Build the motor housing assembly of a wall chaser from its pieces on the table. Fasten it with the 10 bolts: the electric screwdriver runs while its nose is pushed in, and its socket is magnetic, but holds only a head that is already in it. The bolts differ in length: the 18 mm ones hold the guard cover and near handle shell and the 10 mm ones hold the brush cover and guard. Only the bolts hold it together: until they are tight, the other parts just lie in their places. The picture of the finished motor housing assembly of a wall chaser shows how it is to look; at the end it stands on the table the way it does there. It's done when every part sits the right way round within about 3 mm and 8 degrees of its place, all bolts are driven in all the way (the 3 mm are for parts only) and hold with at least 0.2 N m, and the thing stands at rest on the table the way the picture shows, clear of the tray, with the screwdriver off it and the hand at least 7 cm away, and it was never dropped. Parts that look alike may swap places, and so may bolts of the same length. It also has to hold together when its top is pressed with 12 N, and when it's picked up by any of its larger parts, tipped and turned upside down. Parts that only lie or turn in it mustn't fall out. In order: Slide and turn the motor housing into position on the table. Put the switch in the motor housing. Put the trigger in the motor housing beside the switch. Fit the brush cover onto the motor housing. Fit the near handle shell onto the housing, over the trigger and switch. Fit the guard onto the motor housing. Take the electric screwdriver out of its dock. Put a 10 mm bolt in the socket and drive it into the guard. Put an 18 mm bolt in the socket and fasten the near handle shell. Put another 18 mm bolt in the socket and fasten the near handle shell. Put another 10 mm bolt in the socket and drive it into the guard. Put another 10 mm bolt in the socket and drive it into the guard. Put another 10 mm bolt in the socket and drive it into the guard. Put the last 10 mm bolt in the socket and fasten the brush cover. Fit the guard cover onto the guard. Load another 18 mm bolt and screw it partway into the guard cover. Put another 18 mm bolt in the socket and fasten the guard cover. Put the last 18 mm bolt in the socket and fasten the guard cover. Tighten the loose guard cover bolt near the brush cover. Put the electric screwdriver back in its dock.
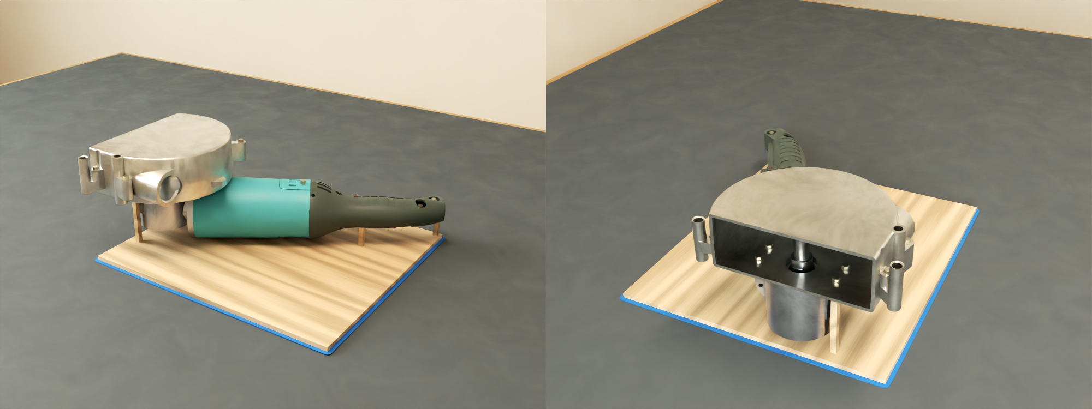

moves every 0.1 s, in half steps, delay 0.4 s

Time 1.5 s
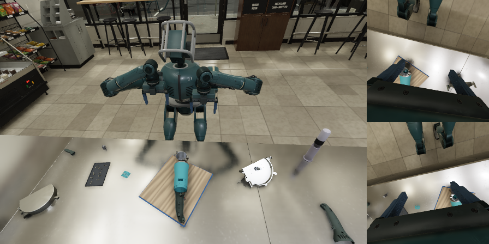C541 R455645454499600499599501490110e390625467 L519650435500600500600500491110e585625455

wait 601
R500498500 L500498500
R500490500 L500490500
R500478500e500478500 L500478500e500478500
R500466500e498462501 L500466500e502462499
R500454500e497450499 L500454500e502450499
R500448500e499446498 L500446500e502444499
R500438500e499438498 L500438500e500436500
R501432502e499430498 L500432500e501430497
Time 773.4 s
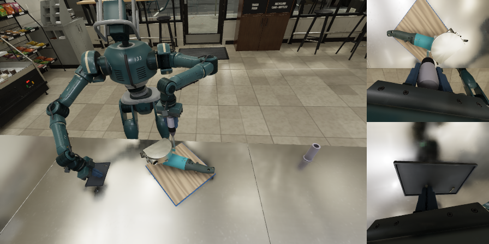C541 R374713384539591513469500595002e320640440 L478646407500600500405500532038e528597464

L500502500
hold
hold
hold
hold
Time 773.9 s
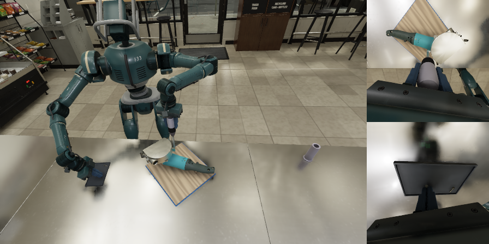C541 R374713384539591513469500595002e321640440 L478647408500600500405500532038e528597464

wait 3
L499500498
hold
L499500498
L499500498500500500500
hold
L501500502
hold
hold
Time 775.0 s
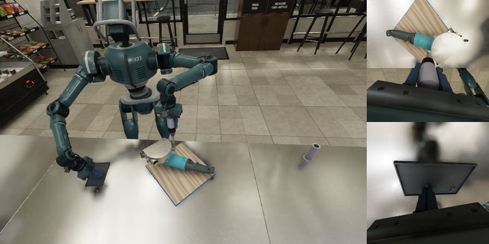C541 R374713384539591513469500595002e321640440 L478647407500600500405500532038e528597463

hold
hold
hold
hold
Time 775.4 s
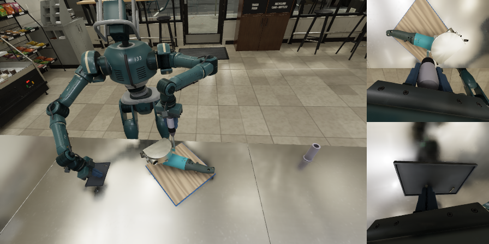C541 R374713384539591513469500595002e320640440 L478647407500600500405500532038e528597464

hold
hold
L501502497
hold
hold
L499500498
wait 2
L501500502
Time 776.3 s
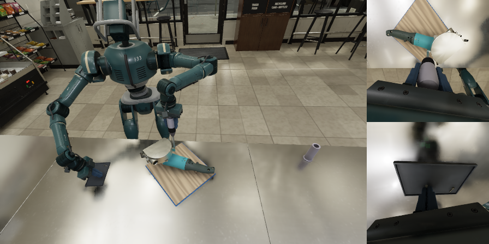C541 R374713384539591513469500595002e321640440 L478647407500600500405499532038e528597463

hold
hold
L500502500
hold
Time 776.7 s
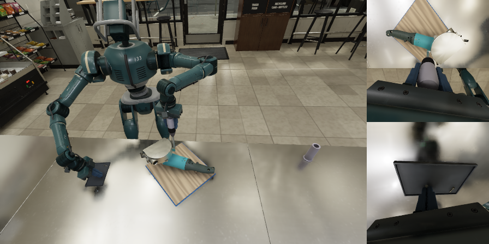C541 R374713384539591513469500595002e320640440 L478647407500600500405500532038e527597463

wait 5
L500500500
L498500501
hold
L497498499
hold
hold
L500500500
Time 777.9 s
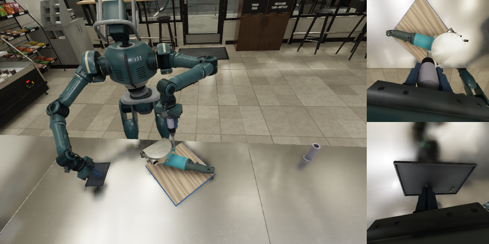C541 R374713384539591513469500595002e321640440 L478647407500600500405500532038e528597463

hold
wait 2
L500500500
hold
hold
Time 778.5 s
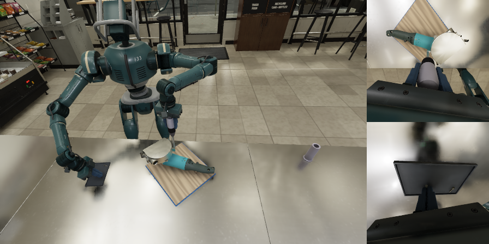C541 R374713384539591513469500595002e320640440 L478647407500600500405500532038e527597463

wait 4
L500502500
L500504500
R500496500 L500506500
R500488500 L500510500
R501472502497496497500 L500510500
R501460502493488494500 L500510500
R504454500487474491500
R510452498483460486500
R515458500476448480500
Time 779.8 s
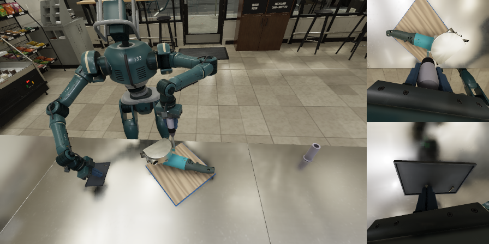C541 R374712384539591513469500595002e320639440 L478648407500600500405500532038e527597463

R519462502469442477500
R523466503465438476500
R528468503462438475500
R533472505461438476500
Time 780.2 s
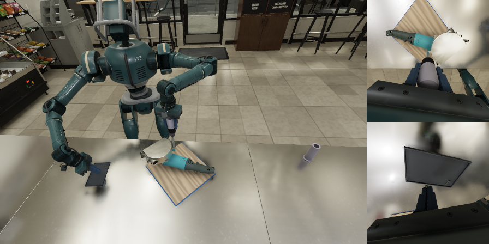C541 R375703384543589512454511588002e316636441 L478648407500600500405500532038e527597463

R534474507459440477500
R538478507456442476500
R538482507456444476500
R540484506454444477500
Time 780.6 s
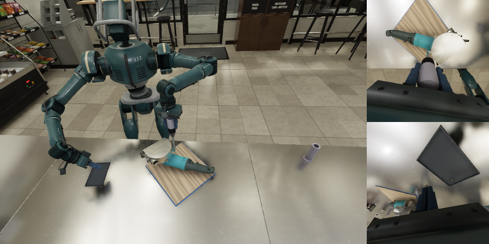C541 R379695385553584512425539554002e315636443 L478648407500600500405500532038e527597463

R540484506452444476500
R541488508452446476500
R540488506450448477500
R538490507448452478500 L498500501
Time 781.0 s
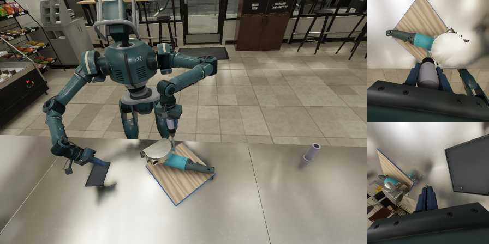C541 R387691387562578512421561505002e315638444 L478648407500600500405500532038e527597463

R538492507446452478500 L498494501
R541494508443452478500 L498494501
R541494508443454478500
R539496508443456478500
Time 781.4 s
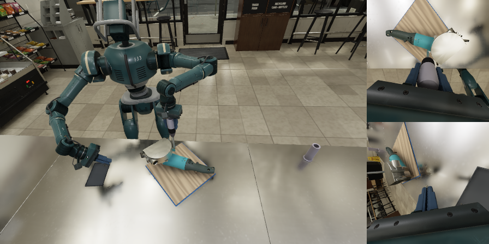C541 R395688388570571511441566453002e316642444 L478648407500600500405500532038e527598463

R541496508442458478500
R536498507445462481500
R531496506452468482500
R521496503466478487500
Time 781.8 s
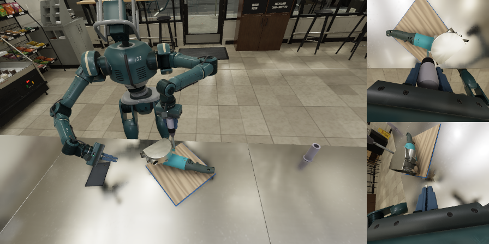C541 R403686389577563510474546415002e319646446 L478648407500600500405500532038e527597463

R514496502476486491500
hold
hold
R500500500500500500500
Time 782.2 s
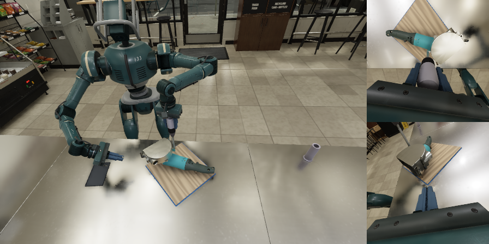C541 R411686391583555510504511401002e323651447 L478648407500600500405500532038e527597463

hold
hold
hold
hold
